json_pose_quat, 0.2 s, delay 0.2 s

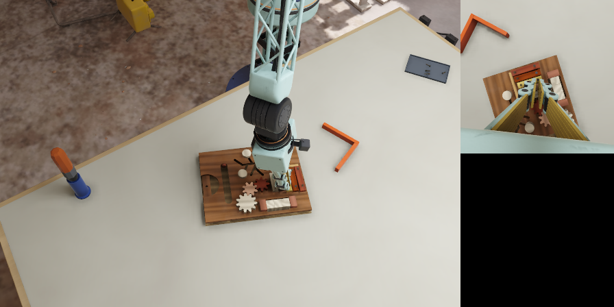R 680 -500 58, 11 18 -98, 64 -77 -7, 5. Base. Camera 1098 -937 1103, -47 29 -83, 54 84 -1
{"arm": {"position": [0.680, -0.500, 0.058], "rotation": [0.066, -0.937, -0.334, -0.079], "gripper": 0.005}, "base": [0.000, 0.000, 0.000]}

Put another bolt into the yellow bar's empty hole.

{"arm": {"position": [0.679, -0.499, 0.061], "rotation": [0.069, -0.936, -0.334, -0.084], "gripper": 0.000}}
